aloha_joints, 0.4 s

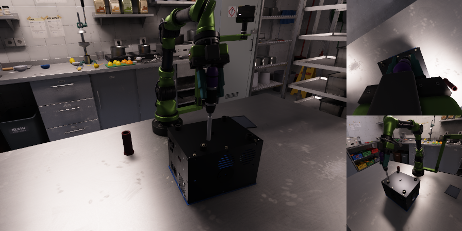R joints 1 12 -7 76 -25 81 -12, 481 -68 356, 39 -11 -91, -31 -95 -2, 34. Camera 886 -369 524, -83 38 -42, 43 90 -3
[0.015, 0.205, -0.122, 1.324, -0.440, 1.421, -0.211, 0.37]

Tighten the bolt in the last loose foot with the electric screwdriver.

[0.077, 0.197, -0.121, 1.355, -0.358, 1.388, -0.371, 0.00]
